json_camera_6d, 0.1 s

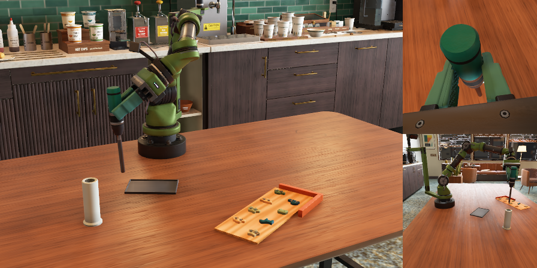R -201 -56 1232, -75 66 -7, -34 -28 90, 33. Camera 605, 0 -95 -30
{"arm": {"position": [-0.201, -0.056, 1.232], "rotation": [-0.572, -0.695, -0.435, -0.339, -0.283, 0.897], "gripper": 0.033}}

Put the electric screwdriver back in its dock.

{"arm": {"position": [-0.243, -0.061, 1.227], "rotation": [-0.554, -0.736, -0.390, -0.264, -0.289, 0.920], "gripper": 0.000}}
